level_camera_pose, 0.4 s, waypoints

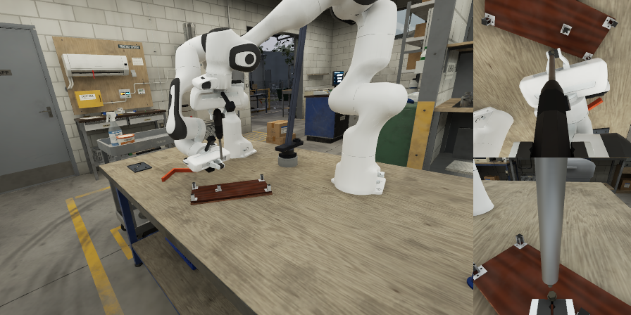R -89 305 863, 70 27 -66, -69 0 -73, 2. L -77 99 849, -13 96 25, -88 1 -48, 29. Camera 1168, -2 30 95, 100 7 0
R478576466570527434431500427002 L481525462487596525412501452029

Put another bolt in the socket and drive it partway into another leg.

R478576466570527434431500427000 L481523462487596524412500452000
